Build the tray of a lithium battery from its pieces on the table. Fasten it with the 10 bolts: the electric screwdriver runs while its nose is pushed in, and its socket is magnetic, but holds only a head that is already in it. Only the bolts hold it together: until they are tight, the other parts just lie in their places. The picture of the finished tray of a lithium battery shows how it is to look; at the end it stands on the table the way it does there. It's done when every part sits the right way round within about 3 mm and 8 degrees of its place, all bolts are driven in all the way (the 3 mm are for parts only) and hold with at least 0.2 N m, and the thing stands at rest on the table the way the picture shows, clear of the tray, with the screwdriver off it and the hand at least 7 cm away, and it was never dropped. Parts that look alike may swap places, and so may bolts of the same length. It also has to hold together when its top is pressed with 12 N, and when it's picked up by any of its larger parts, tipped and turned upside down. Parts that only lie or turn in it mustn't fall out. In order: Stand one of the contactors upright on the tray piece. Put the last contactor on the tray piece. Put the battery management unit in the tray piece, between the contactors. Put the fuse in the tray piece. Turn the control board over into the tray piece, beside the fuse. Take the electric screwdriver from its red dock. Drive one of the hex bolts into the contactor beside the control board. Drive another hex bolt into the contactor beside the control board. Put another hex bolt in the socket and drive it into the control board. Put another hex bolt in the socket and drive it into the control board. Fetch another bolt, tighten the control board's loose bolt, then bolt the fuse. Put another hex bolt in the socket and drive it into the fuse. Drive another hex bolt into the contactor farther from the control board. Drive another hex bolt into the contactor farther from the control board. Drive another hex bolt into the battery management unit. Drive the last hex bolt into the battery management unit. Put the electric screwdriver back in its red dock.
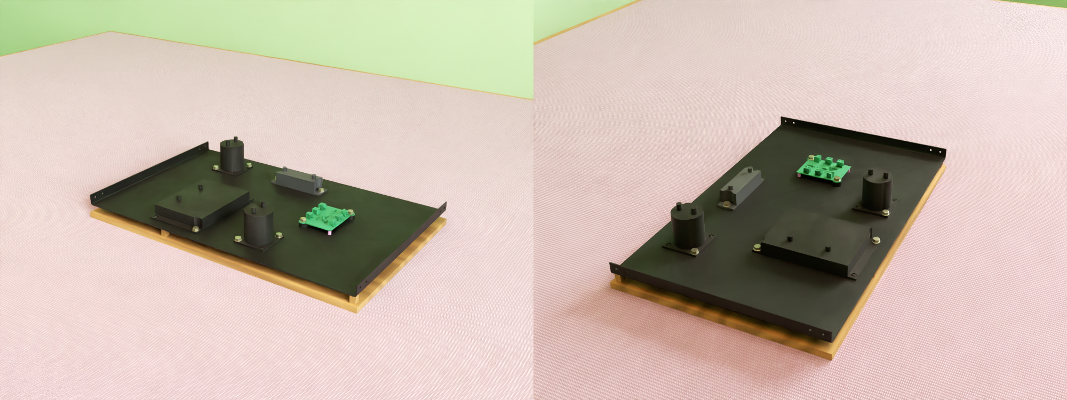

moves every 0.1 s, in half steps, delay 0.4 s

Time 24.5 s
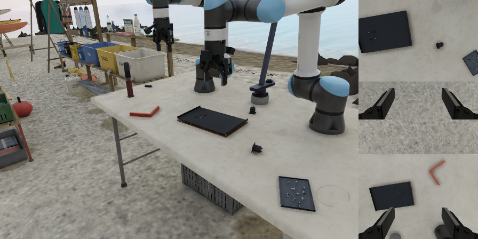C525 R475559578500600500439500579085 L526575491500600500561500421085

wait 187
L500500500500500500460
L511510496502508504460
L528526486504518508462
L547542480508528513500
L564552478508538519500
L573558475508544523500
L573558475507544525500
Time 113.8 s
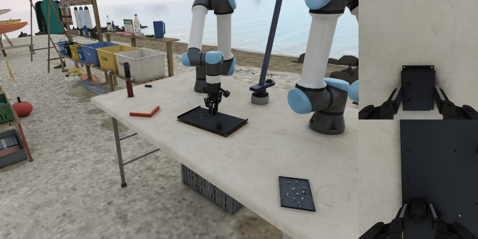C525 R536639575500600500432500426029 L658645432500600500566500425058

hold
hold
hold
hold
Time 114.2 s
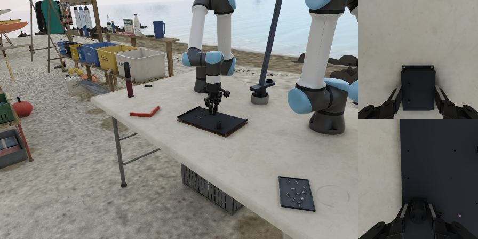C525 R536639576500600500432500426037 L658645432500600500566500425058

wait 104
R500498500 L500498500
R500490500 L500486500
R500478500 L499472502
R499460502 L490454507500506500500
R494446505500504500496 L477446521501514498500
R479446524500514500500 L462456541501528498500
R467454545501524498500 L449476562500542500500
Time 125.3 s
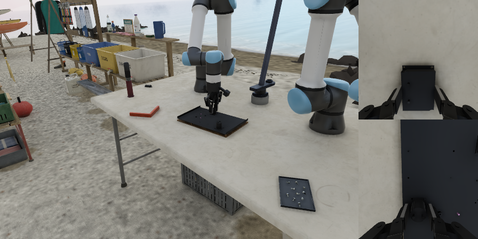C525 R536638576500600500432500426037 L658643432500600500566500425058

R455474564501536498500 L446490569500548500500
R444488578500542500500 L442496571503552500500
R441496586502544501500 L437496575503554500500
R443496590502546501500 L433496580502554501500
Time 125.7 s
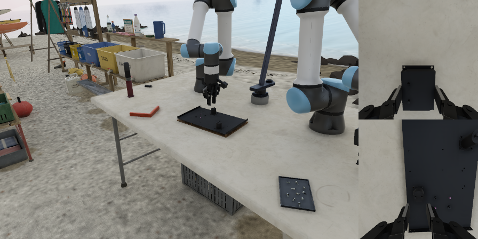C525 R532626581500600500425500433033 L650633440501600499550499413058

R442496589503546500500 L430496578502554501500
R441496586503546500500 L431498573502552501500
R443496587502546501500 L431498576502552501500
R447496585503544502500 L434498573502552501500
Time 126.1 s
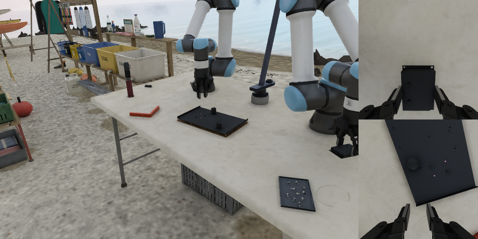C525 R521624597500600499409500458033 L638632455501600500516499401058

R441498586504544501500 L434498575502552501500
R437500585503546500500 L434498578502552501500
R437496585502546501500 L431496576502552501500
R440494587503546502500 L427494575502554501500
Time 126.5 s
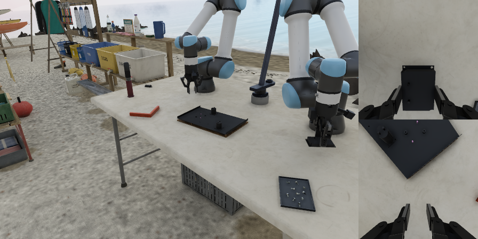C525 R508623616501600499400501491033 L623632472501600499476500403058

R443494587504546501500 L430496575503554502500
R440496587503546500500 L428500576503554502500
R440498585502544501500 L430500575503552502500
R438496586502546501500 L430500575502552501500
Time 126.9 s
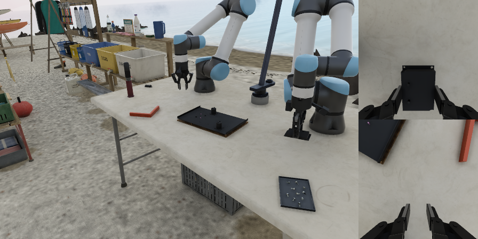C525 R494622634501600499403501525033 L609631489502600499440500420058

R440494585503546500500 L432500574502552501500
R442492584503544500500 L432500574503552502500
R440492590503546502500 L430500575503554502500
R440492590503546502500 L430502575503554502500
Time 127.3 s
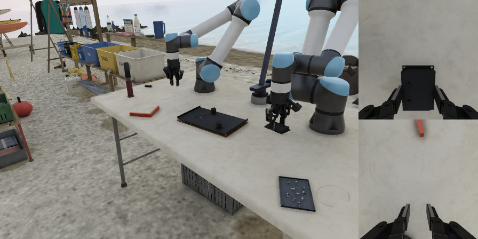C525 R481622653501600499418501557033 L593631505502600499413501451058

R439494589503546500500 L432498574503552502500
R436496587503544500500 L435494574503552502500
R437496585502544501500 L434492573503552502500
R440496585502546501500 L428492574503552502500
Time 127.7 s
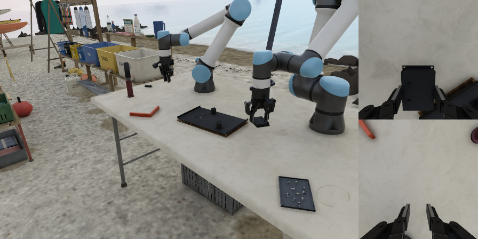C525 R468620672500600499442501581033 L579631522502600498401501490058

R441498583502546501500 L428496574503552502500
R440500585502546501500 L432502574503552500500
R443500587502544501500 L438506566502546501500
R447498585502544501500 L448510553503538502500
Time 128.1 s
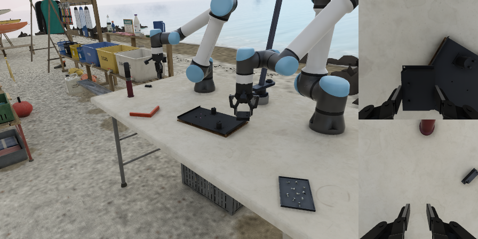C525 R455619691501600499473501596033 L565629538501600499405501530058

R444498585502544501500 L464524535503526502500
R446502579502540501500 L482536517502512501500
R455514564502534501500 L492536504
R469522542502524501500 L496530499
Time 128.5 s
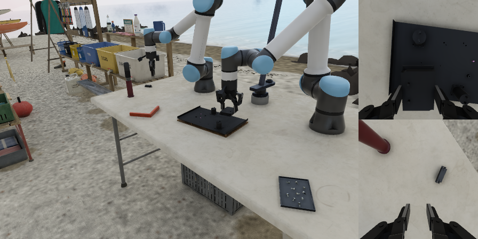C525 R442618710500600499507501600033 L551630553501600499422501562058

R484528521502512501500 L497516498
R495530506
R500520500
hold
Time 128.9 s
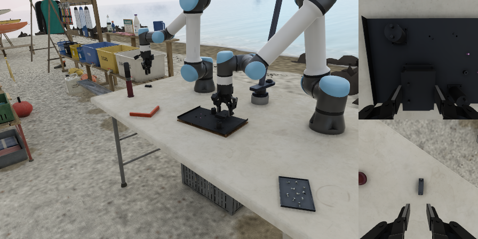C525 R431621727500600499536501593033 L547637557500600500428500569058

hold
hold
hold
hold
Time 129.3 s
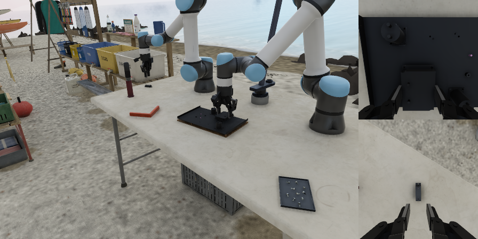C525 R430625728500600500538500593033 L547638556500600500428500569058

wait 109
R498510499 L502502501
R497524500 L502506501
R499538502 L500508500
R499546502 L500508500
R499550502 L500508500
R497548500500498500500 L502508501
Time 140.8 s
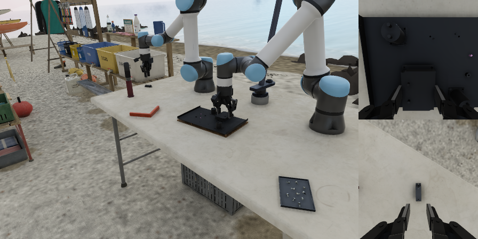C525 R430626727500600500538500593033 L547638557500600500428500569058

R500540500 L502506501
R500532500 L500504500
R500520500
R500514500500502500477
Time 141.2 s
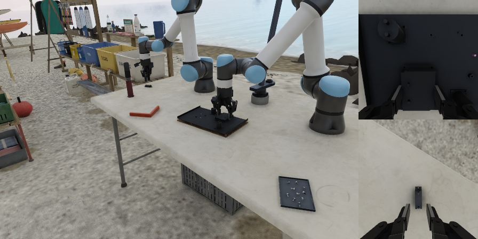C525 R430635728500600500538500593033 L547640557500600500428500569058

hold
R500502500500500500500
hold
hold
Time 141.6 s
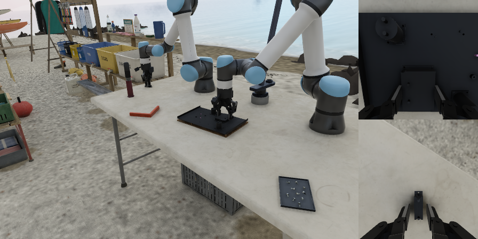C525 R430643728500600500537500593033 L547641557500600500428500569058

hold
hold
hold
hold
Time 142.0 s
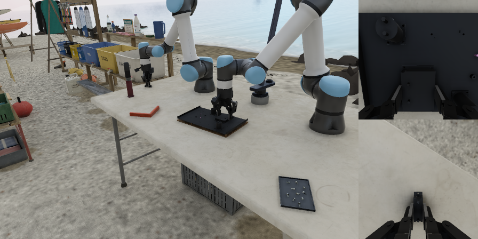C525 R430643728500600500538500593016 L547641557500600500428500569058

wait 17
L500502500500500500505
L500500500
L500500500500500500514
L500500500500500500503
hold
hold
L500500500500500500508
hold
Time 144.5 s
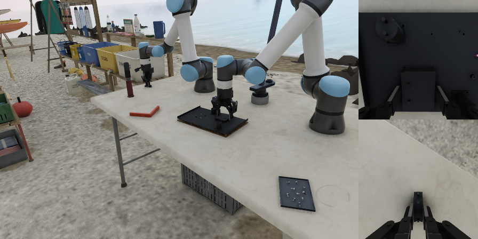C525 R430643728500600500538500593016 L547641557500600500428500569075

hold
hold
hold
hold
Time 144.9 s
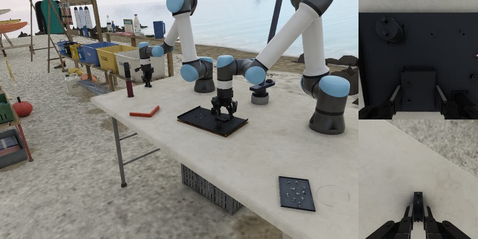C525 R430643728500600500538500593016 L547641557500600500428500569071

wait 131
R500488500 L500492500
R500474500 L500484500
R504458491 L498464499
R512448477 L502444494500498500481
R523456452500502500500 L510442473500494500500
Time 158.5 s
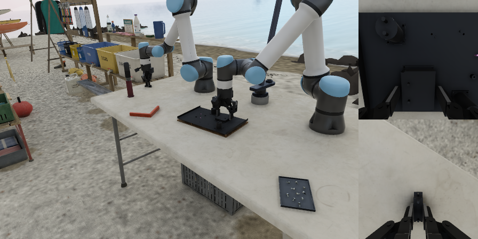C525 R430643728500600500538500593016 L547640557500600500428500569070

R535476426500506500500 L520454450500488500500
R544490411500506500500 L530472425501482498500
R548496409498504499500 L540492410500476497500
R549498407498506499500 L544500403498474499500
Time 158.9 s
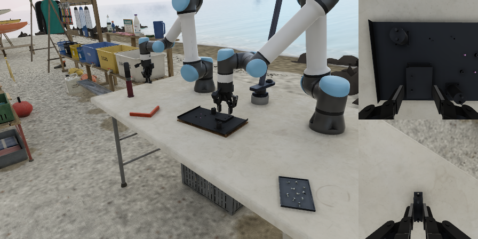C525 R431634724500600500538500593016 L548631555500600500427500568049

R546498407498506499500 L546498405498474499500
R546496407498506499500 L543494405498474499500
R550496405498506499500 L540494403498474499500
R550494403498506499500 L541494401498474499500
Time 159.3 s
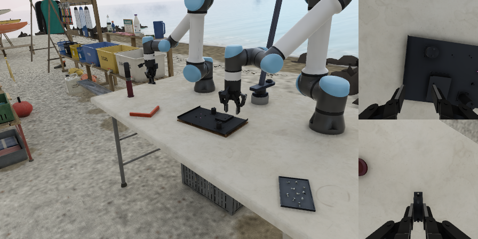C525 R441632705500600500542500591016 L555627538500600500417500556051

R547494403498506499500 L542494404498474499500
R543496405498504499500 L542494407498476499500
R540498405498504499500 L543494405498474499500
R543500405498506499500 L540494405498474499500
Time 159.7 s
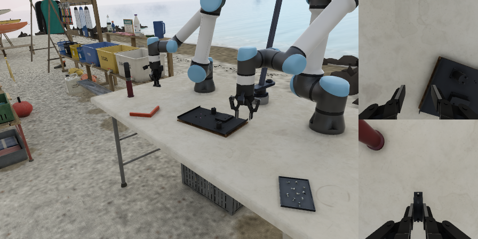C525 R453630681499600500546500589016 L566625514500600501407499537051

R548502401498506499500 L538492401497474498500
R550500403497506500500 L540490400497474498500
R550496405497506500500 L544490401498474499500
R546496407497506498500 L544494403498476499500
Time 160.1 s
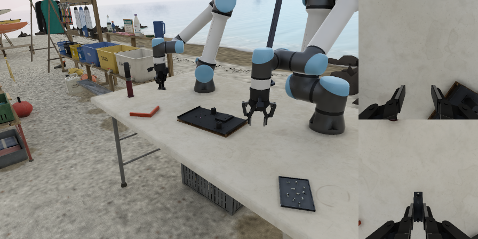C525 R461630663500600500549500587016 L574624496500600501402499521051

R542498407497506498500 L543498402498476499500
R543498405 L540498403498474499500
R549500404498504499500 L538494401498474499500
R549500404498506499500 L537492400498474499500
